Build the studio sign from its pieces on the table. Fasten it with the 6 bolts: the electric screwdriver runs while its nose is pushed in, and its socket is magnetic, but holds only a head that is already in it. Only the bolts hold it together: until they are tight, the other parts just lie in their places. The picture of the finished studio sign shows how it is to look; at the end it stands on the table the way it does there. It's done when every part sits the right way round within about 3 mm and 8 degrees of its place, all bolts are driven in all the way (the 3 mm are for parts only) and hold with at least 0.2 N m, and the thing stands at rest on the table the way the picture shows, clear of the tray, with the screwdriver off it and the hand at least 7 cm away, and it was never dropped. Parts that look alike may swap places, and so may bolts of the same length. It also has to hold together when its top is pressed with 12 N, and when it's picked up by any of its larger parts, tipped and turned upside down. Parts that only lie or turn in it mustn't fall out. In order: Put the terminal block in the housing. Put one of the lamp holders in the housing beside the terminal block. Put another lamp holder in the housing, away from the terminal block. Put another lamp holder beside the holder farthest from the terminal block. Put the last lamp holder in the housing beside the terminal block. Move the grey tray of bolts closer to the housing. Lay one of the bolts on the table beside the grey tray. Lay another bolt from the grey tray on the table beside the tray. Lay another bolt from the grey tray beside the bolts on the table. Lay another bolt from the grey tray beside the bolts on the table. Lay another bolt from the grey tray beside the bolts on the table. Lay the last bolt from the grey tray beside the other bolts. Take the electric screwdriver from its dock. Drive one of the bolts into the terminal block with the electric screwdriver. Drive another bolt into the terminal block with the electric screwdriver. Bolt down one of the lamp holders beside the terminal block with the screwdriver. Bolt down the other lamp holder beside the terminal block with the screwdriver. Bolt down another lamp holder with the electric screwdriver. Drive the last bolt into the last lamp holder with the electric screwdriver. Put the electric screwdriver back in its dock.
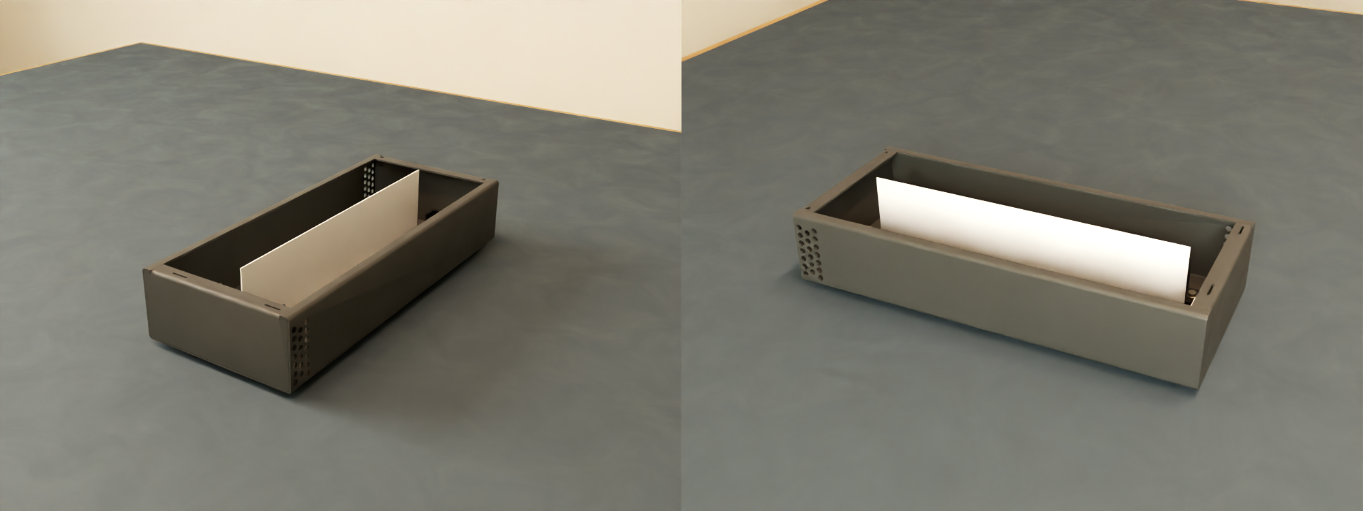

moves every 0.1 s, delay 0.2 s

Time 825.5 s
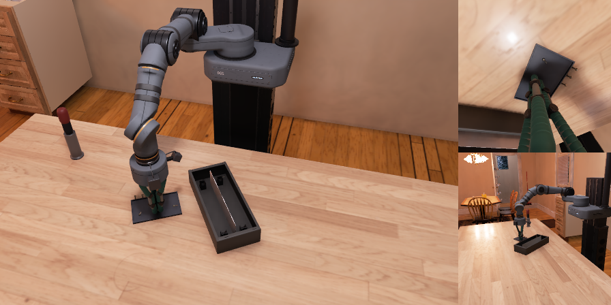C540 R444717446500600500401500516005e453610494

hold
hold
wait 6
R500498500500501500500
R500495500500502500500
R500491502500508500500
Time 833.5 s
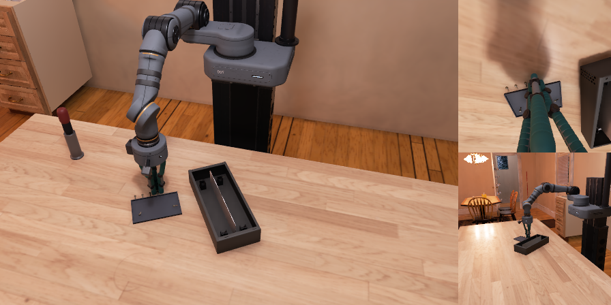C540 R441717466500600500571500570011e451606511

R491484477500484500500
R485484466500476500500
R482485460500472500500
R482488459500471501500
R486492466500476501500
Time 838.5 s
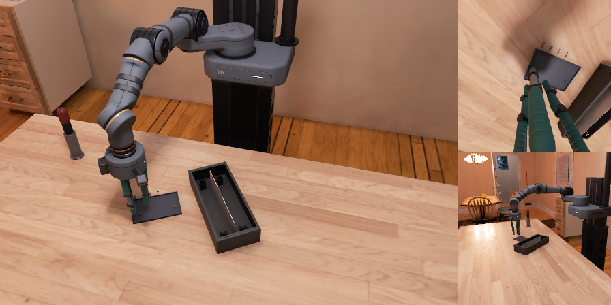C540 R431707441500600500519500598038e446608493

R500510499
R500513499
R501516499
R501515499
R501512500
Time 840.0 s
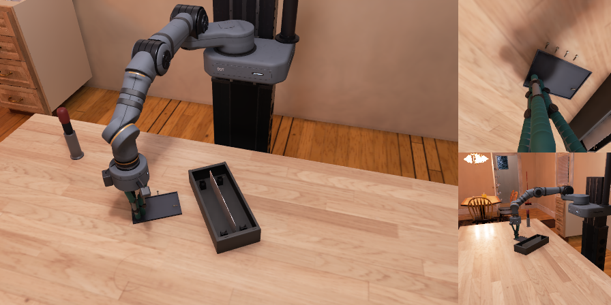C540 R431717441500600500518500598005e446616491

hold
hold
hold
hold
hold
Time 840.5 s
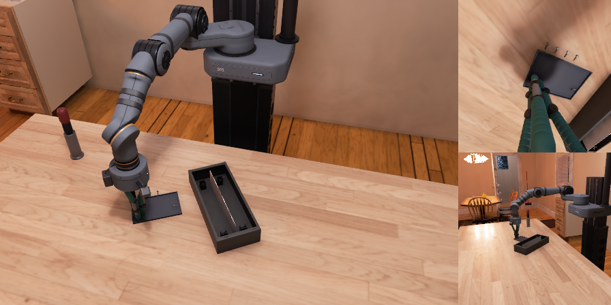C540 R431717441500600500518500598004e446616491

hold
hold
hold
hold
R500500500500500500514
R500500500500500500506
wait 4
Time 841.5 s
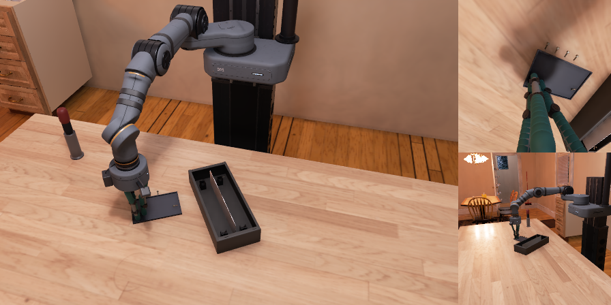C540 R431717441500600500518500598012e446616491

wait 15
R500499500
R500498500
R499494500
R499488500
R499484500500500500526
R501482502
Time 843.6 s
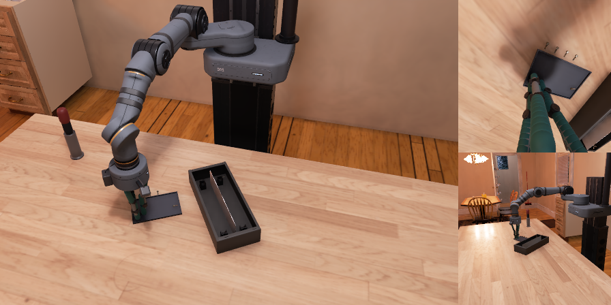C540 R431715441499600500518500598012e446614491

R501484501
R501488500
R500493500
R500497500
hold
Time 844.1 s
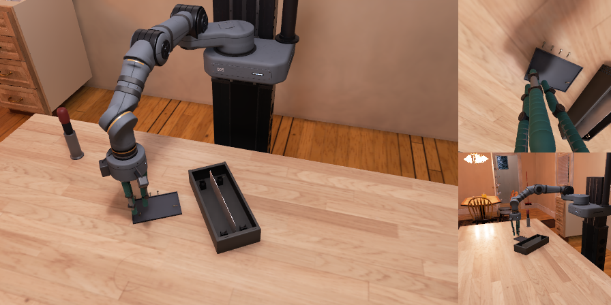C540 R431707441499600500518500598039e446608493

hold
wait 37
R500501500
R500503500500500500474
R501507499500499500500
R501510499
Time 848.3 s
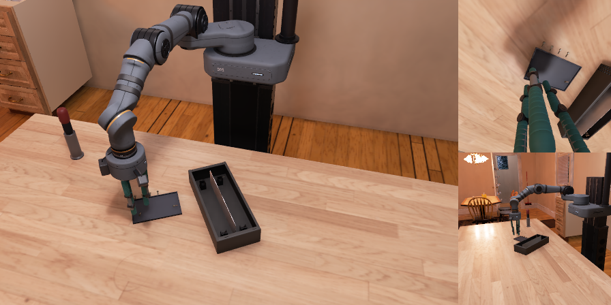C540 R431707441500600500518500598038e446609493

R501513500500498500500
R500515500
R500514500
R501512500
R501509499
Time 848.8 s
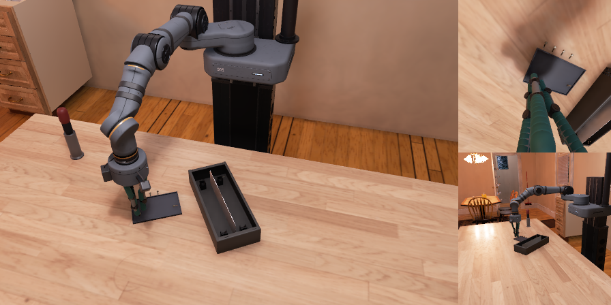C540 R431713441500600500516500599012e446613491

R500506500
R500503500
hold
R500500500500499500488
hold
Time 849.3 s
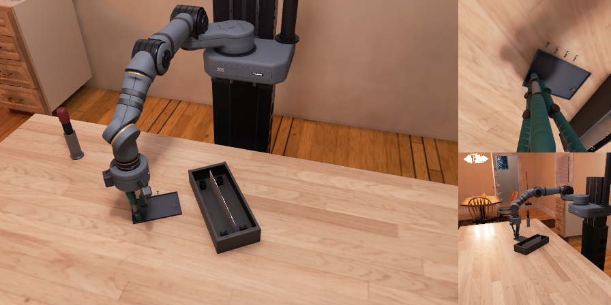C540 R432717441500600500516500599012e446615491

hold
hold
hold
hold
hold
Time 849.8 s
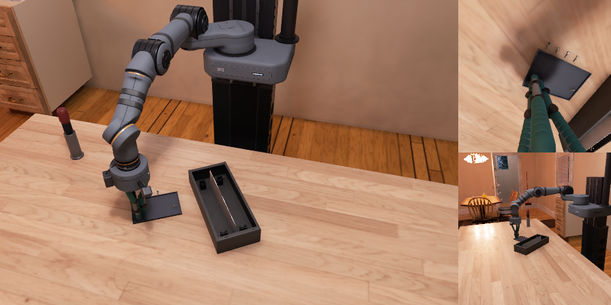C540 R432717441500600500515500599005e446615491

hold
hold
hold
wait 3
R500500500500500500514
R500500500500500500506
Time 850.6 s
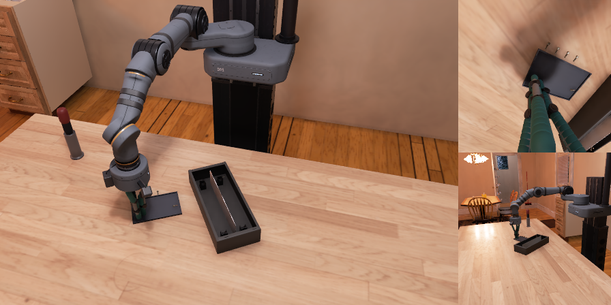C540 R432717441500600500515500599005e446615491

hold
hold
hold
hold
hold
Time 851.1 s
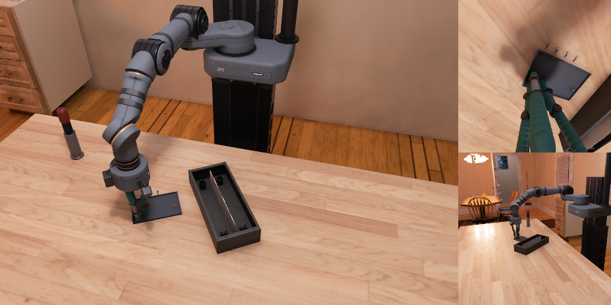C540 R432717441500600500515500599017e446615491

hold
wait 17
R500499500
R500498500
R500493500
R500487501500500500526
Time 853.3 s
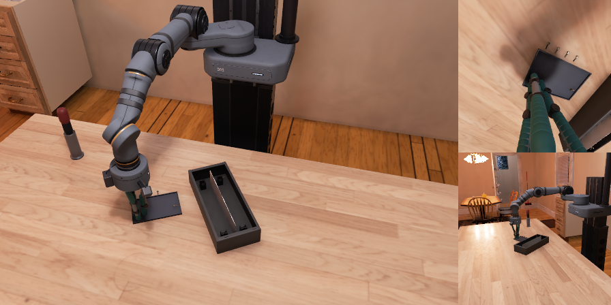C540 R432716441500600500515500599012e446615491

R500483500
R499482500
R499486500
R500489500
R501494500
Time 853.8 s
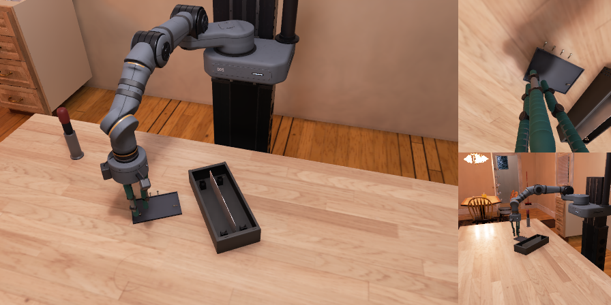C540 R431708441499600500515500599037e446609492

hold
hold
hold
hold
hold
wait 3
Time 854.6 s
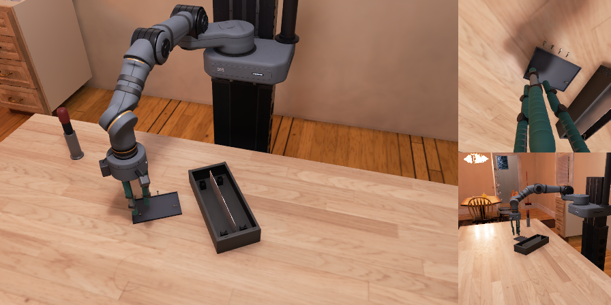C540 R432707441500600500515500599038e447608492

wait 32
R500501500
R500503500500500500474
R500507500e499508501
R500511500
R500514501499499499500
R501516501
R500514499
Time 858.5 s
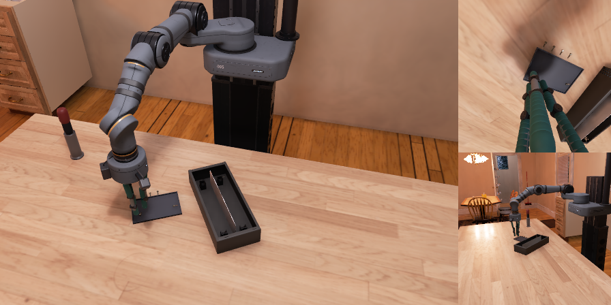C540 R432711441500600500515500599013e446612492

R500512499
R500508499
R500505500
hold
R500501501
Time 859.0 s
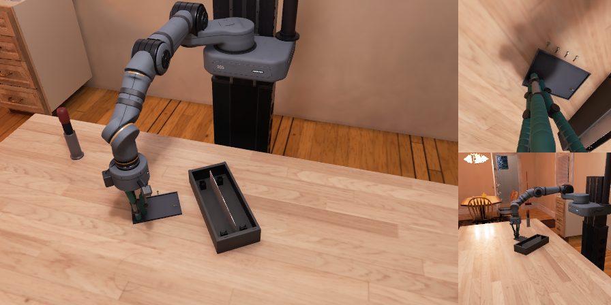C540 R432717441500600499514501599012e446616491

hold
R500500500500500500488
hold
hold
hold
hold
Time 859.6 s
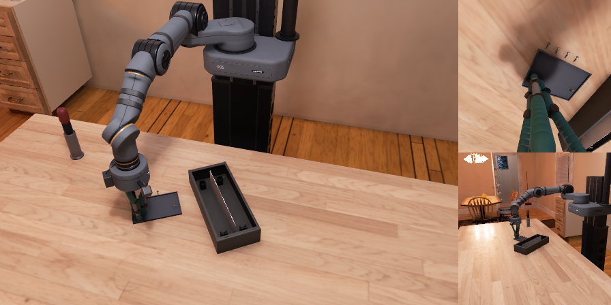C540 R432717441500600499514501599006e446616491

hold
hold
hold
hold
hold
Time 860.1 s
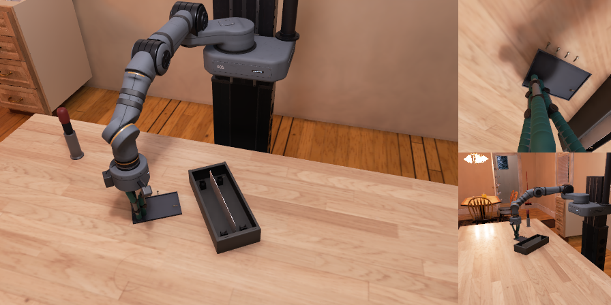C540 R432717441500600499514501599005e446616491

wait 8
R500498500500499500500
R500495500
R501491502501494500500
R502489504501486500500
R503490506500476500500
R505490509500468500500
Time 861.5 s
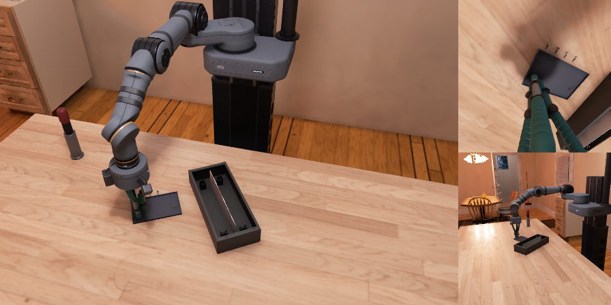C540 R432714441500600500507500600005e446613492

R505492511500462500500
R506493511500458500500
R507495512501456499500e502491508
R507496512501455500500
R507496512501455500500
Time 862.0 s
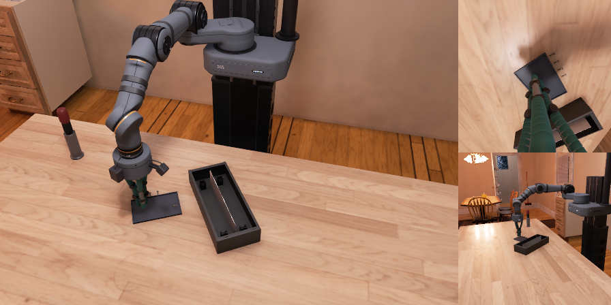C540 R434710446500600499451501587005e447606495

R507497511501456500500
R506498511501456499500
R506499511500456499500
R506499511500456500500e503494509
R506500512500456500500
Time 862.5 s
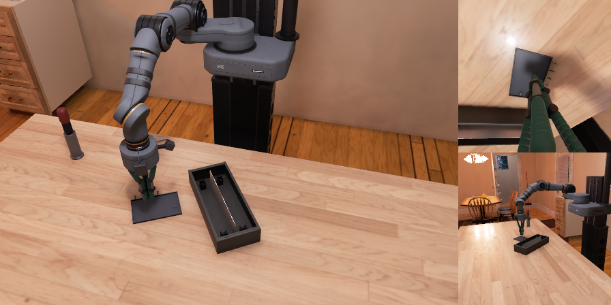C540 R438708452500600501401500515005e449600500

R506501512500456500500
R507502513500456500500
R508501511501455500500
R508502512501456500500e504496505
R508503511501456500500
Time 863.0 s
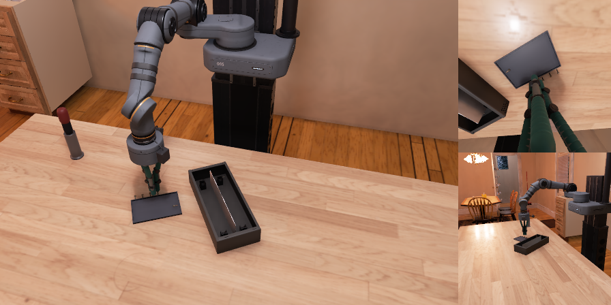C540 R441709458500600500417500444005e451597503

R506504511500456500500
R506506511500457499500
R506506510500459499500
R505508509500466500500e503502504
R503510507500475500500
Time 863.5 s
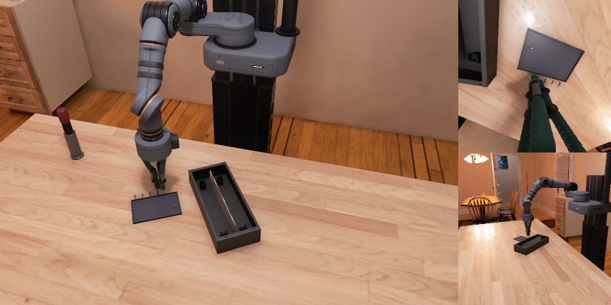C540 R445711465500600500492500400005e453594505

R502511505501485500500
R501511502500493500500
R500510501
R500506501
R500503501500500500500
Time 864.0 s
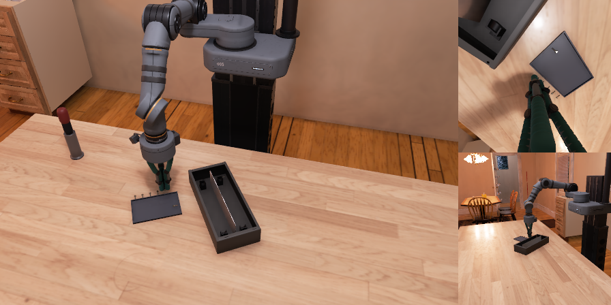C540 R447716467500600500525500403005e454597505

hold
hold
hold
hold
hold
R500500500500500500514
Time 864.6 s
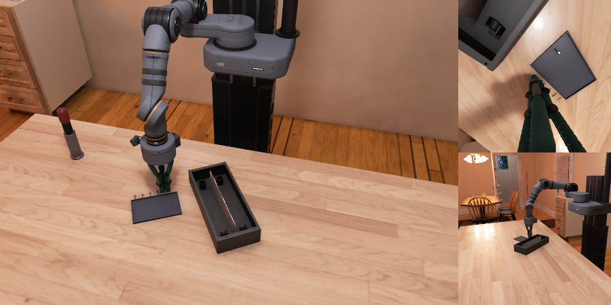C540 R447718468500600500525500403005e453598505

R500500500500500500505
hold
hold
hold
hold
hold
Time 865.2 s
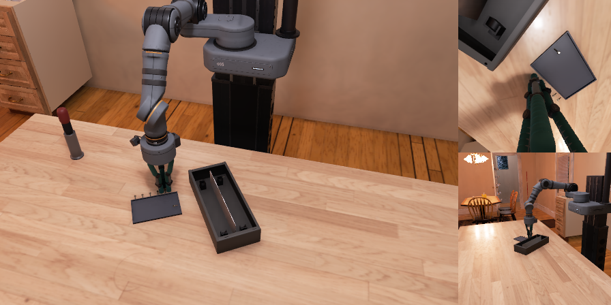C540 R447718468500600500525500403011e453598505

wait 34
R499498499
R500495499
R502491495500502500500
R505487490500505500527
R509484481500511500500
R513483475500516500500
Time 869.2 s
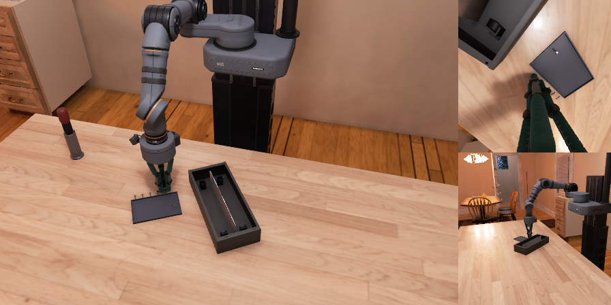C540 R447715466500600500523500403011e454596504

R516486471500519500500
R515489470500519500500
R511492476500515500500
R508495485500509500500
R504498493500504500500
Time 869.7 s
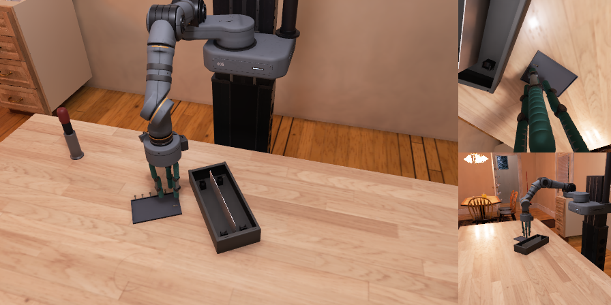C540 R454708454500600500496500400038e458595498

hold
hold
hold
hold
hold
hold
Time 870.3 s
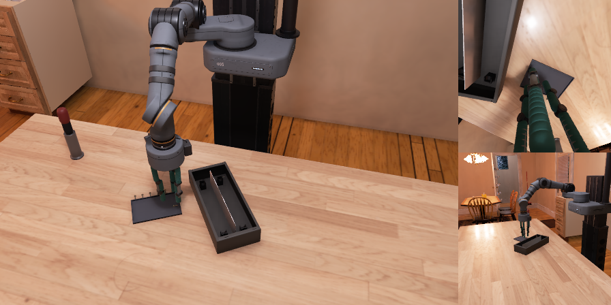C540 R456706450500600500487500401038e460596495

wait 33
R500501500500501500500
R500503500500502500500
R500506499500504500474
R500509499500506500500
R500512499500507500500
R500514499499506500500
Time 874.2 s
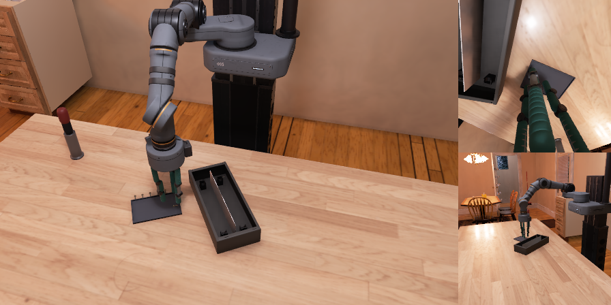C540 R456708450500600500483500401038e460598495

R501515500499505500500
R501513501
R501511500500502500500e501511501
R501507500
R501504500500500500500
